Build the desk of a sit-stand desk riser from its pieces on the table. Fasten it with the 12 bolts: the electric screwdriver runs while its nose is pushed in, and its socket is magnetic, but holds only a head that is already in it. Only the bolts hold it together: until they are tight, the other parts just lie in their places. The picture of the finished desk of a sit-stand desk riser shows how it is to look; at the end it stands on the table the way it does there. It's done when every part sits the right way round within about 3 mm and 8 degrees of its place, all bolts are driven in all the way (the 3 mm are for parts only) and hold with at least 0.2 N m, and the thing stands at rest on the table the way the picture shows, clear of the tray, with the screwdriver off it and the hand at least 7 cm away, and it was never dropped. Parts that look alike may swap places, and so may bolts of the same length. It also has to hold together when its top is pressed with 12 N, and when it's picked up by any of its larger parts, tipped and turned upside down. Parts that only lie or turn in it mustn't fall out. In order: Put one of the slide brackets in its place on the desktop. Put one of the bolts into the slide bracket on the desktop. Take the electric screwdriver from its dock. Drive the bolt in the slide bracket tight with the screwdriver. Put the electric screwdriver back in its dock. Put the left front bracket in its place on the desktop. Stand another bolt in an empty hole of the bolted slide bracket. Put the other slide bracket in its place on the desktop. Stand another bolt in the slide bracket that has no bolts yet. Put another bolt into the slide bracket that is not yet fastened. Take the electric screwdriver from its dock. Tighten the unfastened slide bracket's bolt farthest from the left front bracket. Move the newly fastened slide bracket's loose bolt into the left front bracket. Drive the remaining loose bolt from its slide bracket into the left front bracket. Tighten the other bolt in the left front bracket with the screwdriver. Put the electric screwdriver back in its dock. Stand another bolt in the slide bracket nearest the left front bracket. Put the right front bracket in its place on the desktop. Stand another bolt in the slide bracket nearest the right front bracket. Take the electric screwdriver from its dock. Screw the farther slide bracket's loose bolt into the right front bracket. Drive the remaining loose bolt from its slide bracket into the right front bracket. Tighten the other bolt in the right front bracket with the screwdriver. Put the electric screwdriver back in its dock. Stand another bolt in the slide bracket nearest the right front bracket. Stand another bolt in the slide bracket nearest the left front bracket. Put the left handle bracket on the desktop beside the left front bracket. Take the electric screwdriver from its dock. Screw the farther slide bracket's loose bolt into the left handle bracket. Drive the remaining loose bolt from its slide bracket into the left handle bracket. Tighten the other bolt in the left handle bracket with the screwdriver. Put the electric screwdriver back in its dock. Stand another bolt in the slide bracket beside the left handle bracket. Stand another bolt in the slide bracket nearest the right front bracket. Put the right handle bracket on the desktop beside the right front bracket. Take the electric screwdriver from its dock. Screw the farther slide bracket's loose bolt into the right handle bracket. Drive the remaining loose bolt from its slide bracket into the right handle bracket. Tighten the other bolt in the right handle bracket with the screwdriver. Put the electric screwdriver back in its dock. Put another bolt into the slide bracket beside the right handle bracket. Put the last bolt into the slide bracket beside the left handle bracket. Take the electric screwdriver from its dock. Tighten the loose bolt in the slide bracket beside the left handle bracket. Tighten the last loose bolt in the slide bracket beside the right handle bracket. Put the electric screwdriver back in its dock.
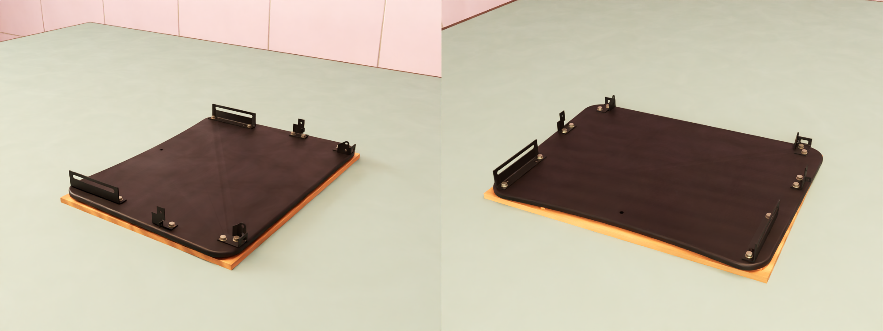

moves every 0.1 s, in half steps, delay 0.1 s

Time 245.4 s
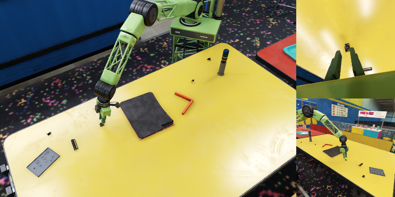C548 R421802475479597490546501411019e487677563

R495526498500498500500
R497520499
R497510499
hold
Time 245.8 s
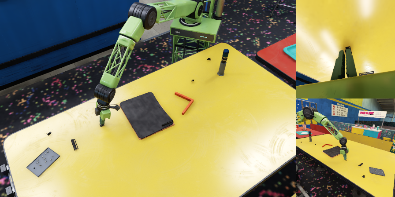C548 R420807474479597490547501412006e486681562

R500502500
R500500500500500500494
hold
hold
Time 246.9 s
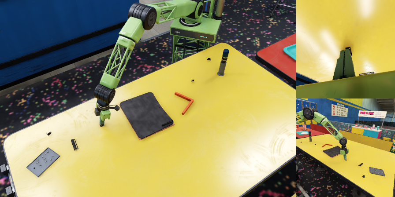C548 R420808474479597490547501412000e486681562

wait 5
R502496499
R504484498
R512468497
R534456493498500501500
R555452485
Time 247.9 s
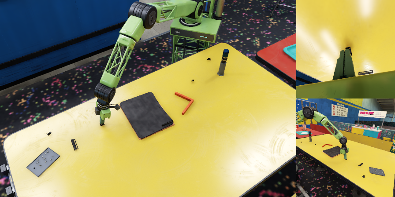C548 R421804474479597489547500412000e487679562

R567454479499500503500
R574458474499500503500
R579462471498500501500
R583468469
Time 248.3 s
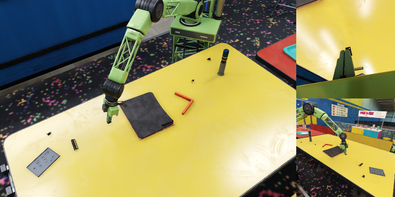C548 R435794470477597488547500412000e497669561

R585478468
R586488468
R586498468
R585510470499502498500
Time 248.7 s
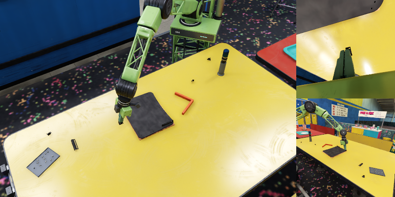C548 R453789463477597488547500412000e508664558

R585520470501502497500
R582524472
R568526476504500498500
R552524484
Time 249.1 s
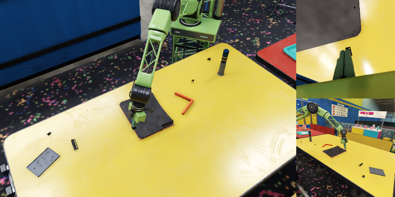C548 R471793456478597488546500411000e519666553

R531526490
R515524495
R504514498
hold
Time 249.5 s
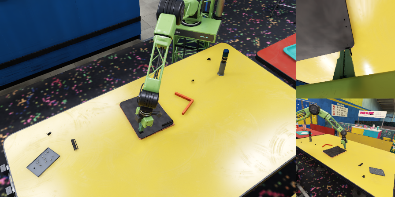C548 R479798453479597489546500411000e523669550

hold
hold
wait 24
R496504502
R494506501
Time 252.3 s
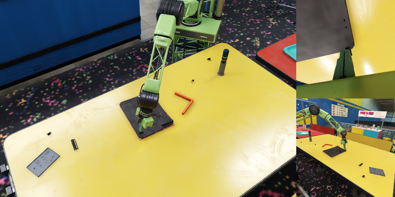C548 R479798453479597489546500411000e523669549

R493508499
R495508498
R494508501
R494508501
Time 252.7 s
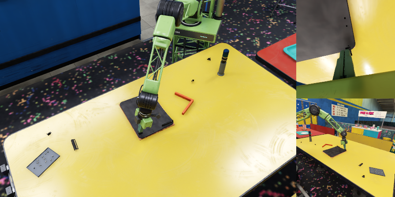C548 R478800453479597489546500411000e522671549

R496508500
R499510498
R500510500
R500508500
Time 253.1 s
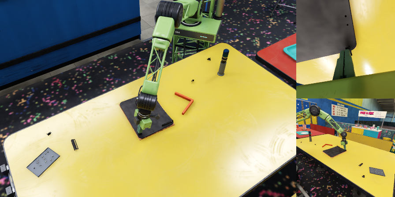C548 R477802453479597489546500411000e521672549

R500506500
R500506500
hold
R500504500
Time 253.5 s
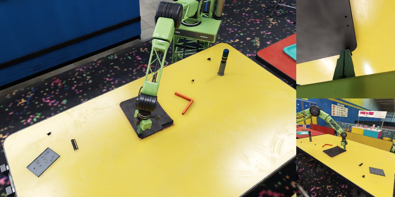C548 R477803453479597489546500411000e521673548

hold
R500504500
R500504500
hold
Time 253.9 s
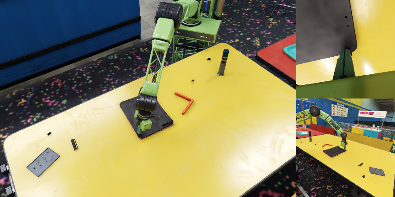C548 R477804453479597489546500411000e521673548

R500506500
hold
R500500500
hold
hold
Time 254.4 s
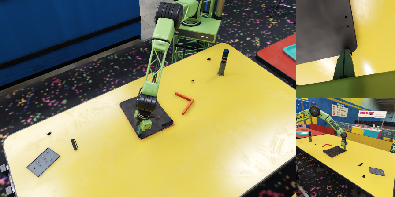C548 R477804453479597489546500411000e521673548

hold
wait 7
R500502500
R500502500500500500514
R500502500500500500503
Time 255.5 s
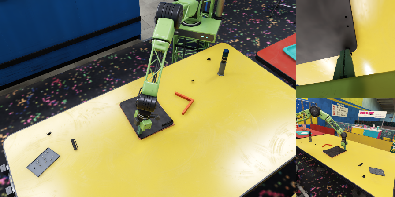C548 R477804453479597489546500411000e521673548

hold
hold
hold
hold
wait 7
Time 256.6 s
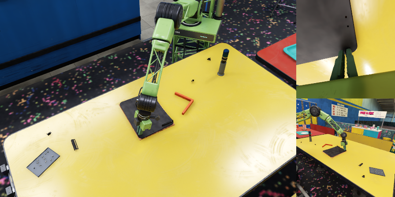C548 R477804453479597489546500411008e521674548

R500498500
R501490502
R503482501
R503478501
R500480500
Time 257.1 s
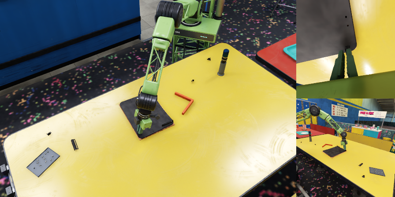C548 R477801454479597489546500411008e521672549

R498486501
hold
hold
hold
hold
